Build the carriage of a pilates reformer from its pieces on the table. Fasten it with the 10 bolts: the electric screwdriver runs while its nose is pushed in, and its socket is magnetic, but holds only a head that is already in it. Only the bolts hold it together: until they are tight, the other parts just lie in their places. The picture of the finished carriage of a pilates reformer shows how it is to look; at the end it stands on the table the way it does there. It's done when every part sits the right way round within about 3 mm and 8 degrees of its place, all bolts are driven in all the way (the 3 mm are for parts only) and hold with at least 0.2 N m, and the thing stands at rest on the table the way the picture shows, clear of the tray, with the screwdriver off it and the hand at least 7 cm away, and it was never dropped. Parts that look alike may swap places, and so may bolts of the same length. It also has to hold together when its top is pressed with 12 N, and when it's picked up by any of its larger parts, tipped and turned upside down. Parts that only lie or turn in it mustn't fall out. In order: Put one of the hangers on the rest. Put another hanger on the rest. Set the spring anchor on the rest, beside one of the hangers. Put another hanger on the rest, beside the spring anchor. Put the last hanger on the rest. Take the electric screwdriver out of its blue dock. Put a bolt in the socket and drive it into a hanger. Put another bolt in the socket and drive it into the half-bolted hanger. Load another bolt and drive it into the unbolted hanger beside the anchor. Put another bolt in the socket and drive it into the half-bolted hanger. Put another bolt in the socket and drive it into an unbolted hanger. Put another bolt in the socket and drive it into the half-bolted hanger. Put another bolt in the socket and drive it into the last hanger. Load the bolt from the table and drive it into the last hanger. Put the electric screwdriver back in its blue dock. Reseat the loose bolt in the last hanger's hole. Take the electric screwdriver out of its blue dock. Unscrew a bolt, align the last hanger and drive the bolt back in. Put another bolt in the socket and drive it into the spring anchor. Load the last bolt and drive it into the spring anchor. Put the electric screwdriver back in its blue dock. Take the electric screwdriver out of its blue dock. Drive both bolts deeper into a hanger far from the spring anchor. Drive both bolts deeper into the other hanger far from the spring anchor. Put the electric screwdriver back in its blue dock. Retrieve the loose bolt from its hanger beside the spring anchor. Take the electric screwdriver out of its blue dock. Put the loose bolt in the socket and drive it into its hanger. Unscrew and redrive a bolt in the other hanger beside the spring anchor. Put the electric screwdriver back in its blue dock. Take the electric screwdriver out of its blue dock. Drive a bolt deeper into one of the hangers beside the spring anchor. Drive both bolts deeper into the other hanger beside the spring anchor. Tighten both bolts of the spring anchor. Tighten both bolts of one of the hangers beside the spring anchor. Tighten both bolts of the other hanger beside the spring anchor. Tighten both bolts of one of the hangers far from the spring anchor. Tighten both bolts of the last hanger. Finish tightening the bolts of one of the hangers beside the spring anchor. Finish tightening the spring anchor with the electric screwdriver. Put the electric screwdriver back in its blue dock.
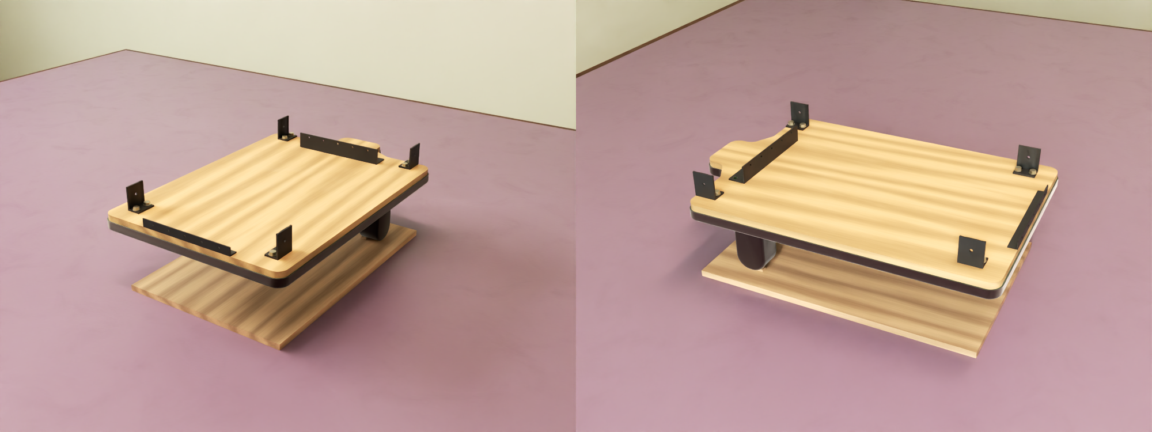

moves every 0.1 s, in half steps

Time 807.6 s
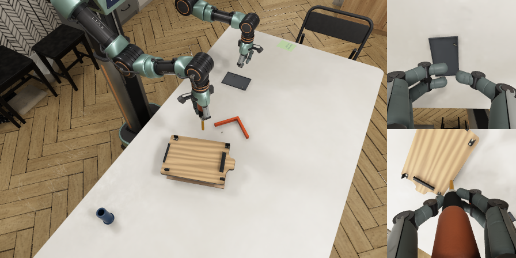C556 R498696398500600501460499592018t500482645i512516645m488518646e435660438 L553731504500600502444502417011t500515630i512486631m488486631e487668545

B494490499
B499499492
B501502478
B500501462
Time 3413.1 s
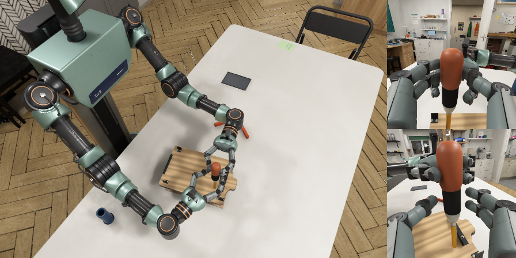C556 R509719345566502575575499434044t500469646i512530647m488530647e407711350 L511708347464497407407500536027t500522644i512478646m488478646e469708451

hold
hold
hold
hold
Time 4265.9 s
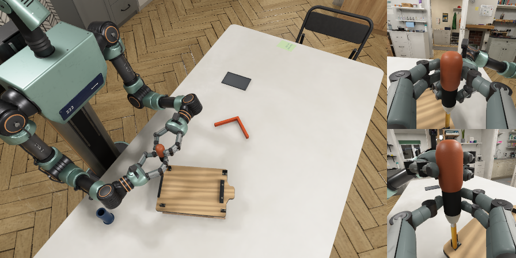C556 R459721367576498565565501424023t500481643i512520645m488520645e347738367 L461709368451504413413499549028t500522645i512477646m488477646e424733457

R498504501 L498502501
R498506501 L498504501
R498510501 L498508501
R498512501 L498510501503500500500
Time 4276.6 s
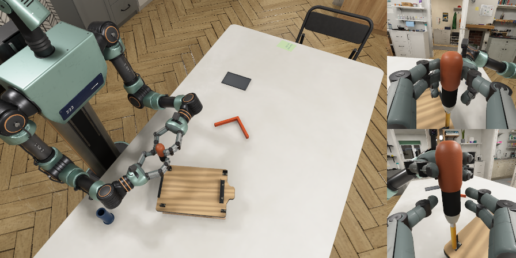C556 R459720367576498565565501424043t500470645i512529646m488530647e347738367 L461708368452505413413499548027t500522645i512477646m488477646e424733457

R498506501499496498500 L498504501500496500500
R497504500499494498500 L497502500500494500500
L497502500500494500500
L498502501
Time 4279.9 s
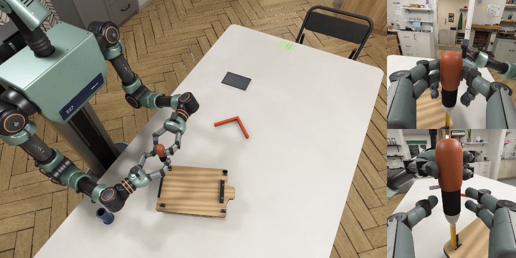C556 R459721367571498571571500429043t500470645i512529646m488530647e350737364 L461709368459504409409499541028t500522645i512477646m488477646e421734458

R500498500500496500500
L498500501
R498498501
L498498501
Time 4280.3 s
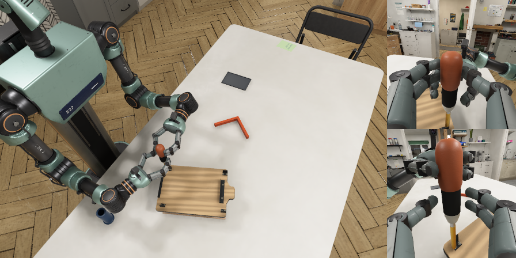C556 R459721367570498571571500430043t500470645i512529646m488530647e351737364 L461709368459504409409499541028t500522645i512477646m488477646e420734458

R498496501
R498496501
R498496501 L498496501
R498496501 Lm500527489
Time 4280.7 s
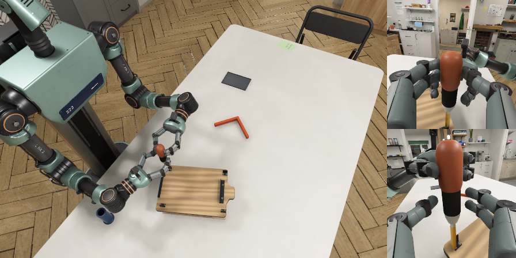C556 R459721367570498571571500430043t500470645i512529646m488530647e351737364 L461708368459505409409499541028t500522645i512477646m488477646e420734458

R498494501 L498494501
L498492501
R497494502500502500500 L498490501
R497492502500506500500 L498490501500506500500
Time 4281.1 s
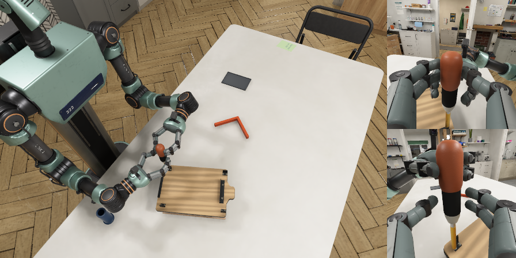C556 R459720367571498570570501429043t500470645i512529646m488530647e351737364 L461708368459505409409499541028t500522645i512477646m488477646e420734458

R497492502500510500500 L498490501500510500500
R497492502500512500500 L501492502499512498500
R498492501500510500500 L501492502499510498500
L500494500500506500500
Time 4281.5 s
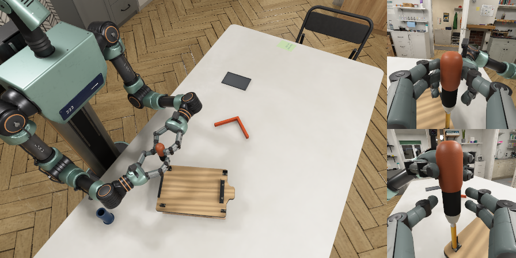C556 R459719367576498565565501424043t500470645i512529646m488530647e348738367 L461706368452505412412499548028t500522645i512477646m488477646e424733457

R498496501499502498500
hold
hold
hold
R497500502 L497498502
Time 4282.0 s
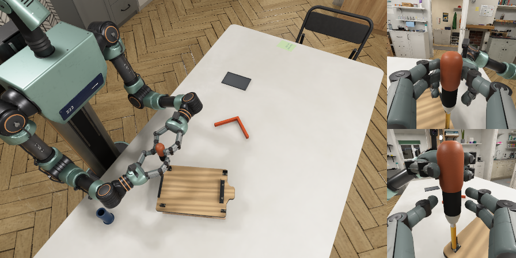C556 R459719367576498565565500424043t500470645i512529646m488530647e348738367 L461706368452505413412499548028t500522645i512477646m488477646e425732456

R497502502 L497500502
R497506502 L497504502
R498506501 L497504502
R498506501 L497506502
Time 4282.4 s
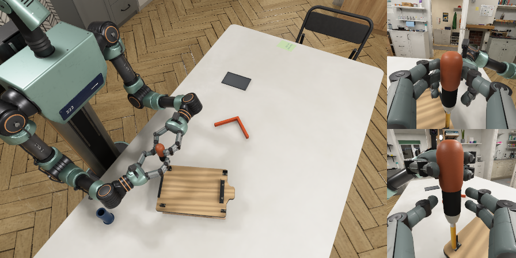C556 R459720367576498565565500424043t500470645i512529646m488530647e347738367 L461708368452505413412499548028t500522645i512477646m488477646e424733457

R498506501 L498504501
R497506502 L498504501
R497504502 L498502501
L498502501
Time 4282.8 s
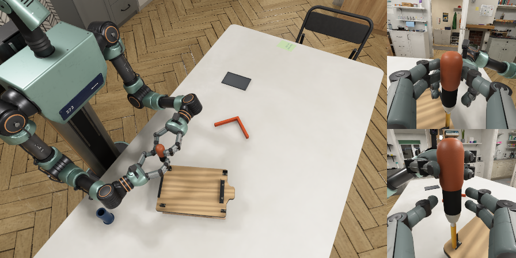C556 R459721367576498565565500424043t500470645i512529646m488530647e347738368 L461709368452504413412499548028t500522645i512477646m488477646e424733457

hold
hold
R500498500 L498500501
hold
hold
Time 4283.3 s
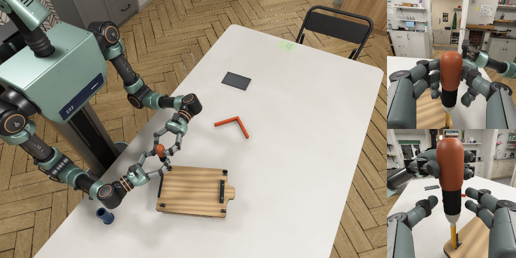C556 R459721367576498565565500424043t500470645i512529646m488530647e347738367 L461709368452504413412499548028t500522645i512477646m488477646e424733457

R498496501 L498498501
hold
R498496501 L498496501
R498494501 L498494501
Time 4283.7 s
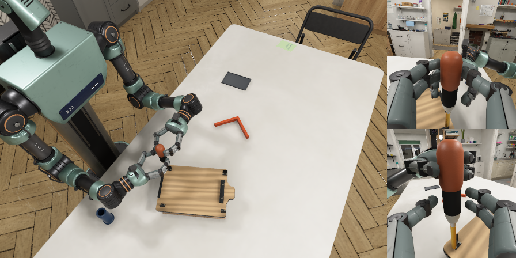C556 R459721367576498565565500424043t500470645i512529646m488530647e347738367 L461708368452505413412499548028t500522645i512477646m488477646e424733457

hold
R498494501 L498492504t500467482
R498494501 L498490504
R498492501 L497490502
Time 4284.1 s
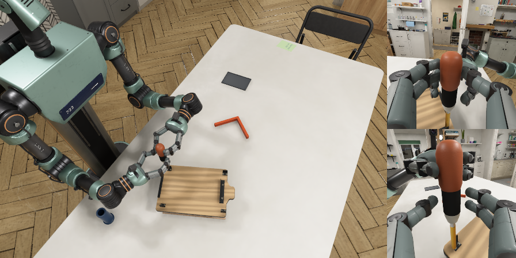C556 R459720367576498565565500424043t500470645i512529646m488530647e347738367 L461708368452505413412499548027t500521645i512477646m488477646e424733457

R498492501 L497490500
R498492501 L498492501t500468483
R498492501 L498492501
hold
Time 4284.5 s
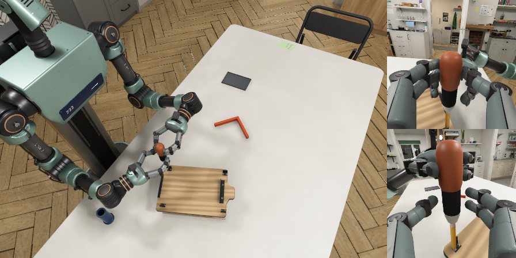C556 R459719367576498565565500424043t500470645i512529646m488530647e348738367 L461706368452505413412499548027t500521645i512477646m488477646e425733457

hold
hold
hold
hold
hold
hold
hold
hold
hold
hold
hold
hold
hold
hold
hold
hold
hold
hold
hold
hold
hold
hold
hold
hold
hold
hold
hold
hold
hold
hold
hold
hold
hold
Lm500528488
hold
hold
hold
hold
hold
hold
hold
hold
hold
hold
hold
hold
hold
hold
hold
hold
hold
hold
Lt500468484
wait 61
R497498500
R502498499501500502500 L504498502
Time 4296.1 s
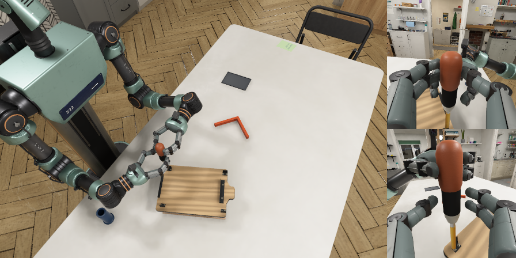C556 R459719367576498565565500424043t500470645i512529646m488530647e348738367 L461706368452505413412499548027t500521645i512477646m488477646e425733457

R508498497t500502501i500498501m500497500 L512498499
R515498497t500504501i500496501m500495500 L518500497
R516500498t500505500i500496500m500495500 L519500499
R510500500t500506500i500494500m500495500 L513498500
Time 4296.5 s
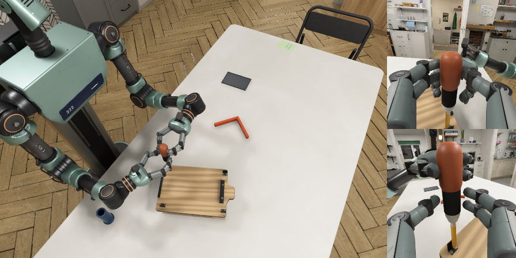C556 R462719366576498565565501424035t500473646i512526647m488525647e350738366 L464707368452505413413499548027t500521645i512477646m488477646e428732457

Rt500506500i500494500m500495500
Rt500506500i500495500m500495500
Rt500506500i500495500m500495500
Rt500504499i500497499m500497499 L497498500
Rt500516493i500487495m500487495
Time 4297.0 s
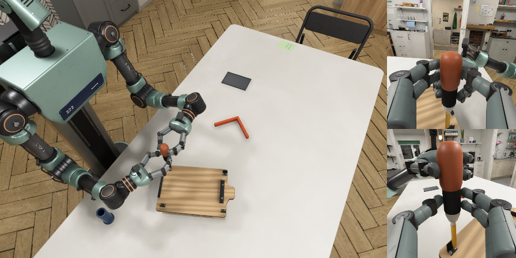C556 R462719366576498565565501424026t500479646i512522647m488522647e351738366 L465707368452505413412499548027t500521645i512477646m488477646e428731457

Rt500528486i500478491m500478491
Rt500533481i500473488m500473488
Rt500532482
hold
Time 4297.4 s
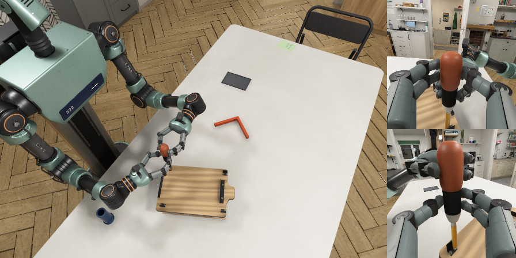C556 R462719366576499565565501424023t500481645i512521646m488521646e351738367 L465707368452505412412499548027t500521645i512477646m488477646e428731456

Ri500473489
hold
Rt500531483
Rm500473488
hold
hold
hold
hold
hold
hold
hold
hold
hold
hold
Ri500473488
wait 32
R498500501 L500500503
R498502501
L500502503
R497502502t500531484
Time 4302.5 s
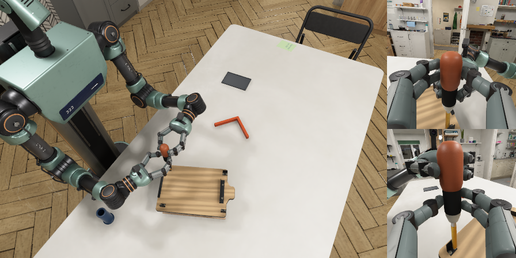C556 R462720366576498565565501424023t500481645i512521646m488521646e351738367 L465707368452505413412499548027t500521645i512477646m488477646e428731457

R496502501 L498500501
R497502500 L498500501
R497502500 L498502501t500468484m500528488
R498502501 L498502501
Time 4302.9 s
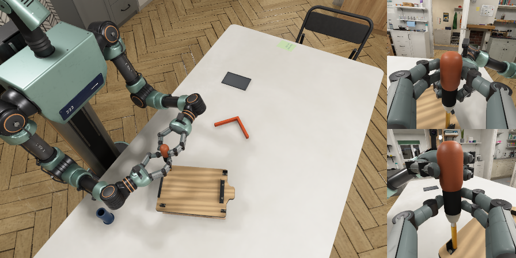C556 R462720366576498565565501424023t500481645i512521646m488521646e351738367 L465708368452505413412499548027t500521645i512477646m488477646e428731457

R498502501m500472488
L498500504
R498504501 L500504503
R498506501 L498506501
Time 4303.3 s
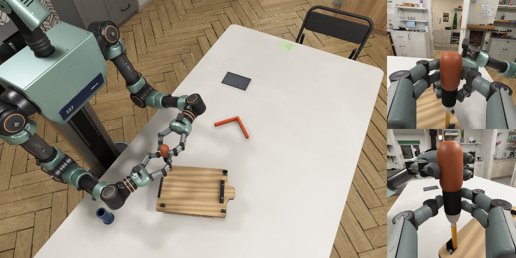C556 R462721366576498565565501424023t500481645i512521646m488521646e351738367 L465709368452504412412499548027t500521645i512477646m488477646e428732457

R498510501 L498510501
R498512501 L498510501
hold
R500502500
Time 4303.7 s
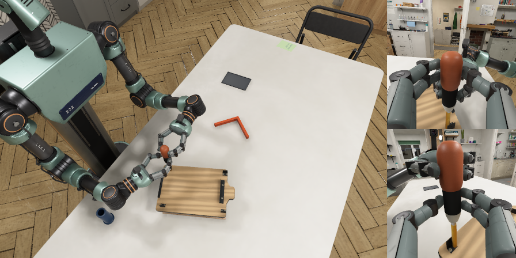C556 R462722366576498565565501424022t500481645i512521646m488521646e350738367 L465710368452504412412499548028t500522645i512477646m488477646e427732457

R500496500 L498496501
R500492500i500472488 L498492501
hold
R498494501 L497494500500502500500
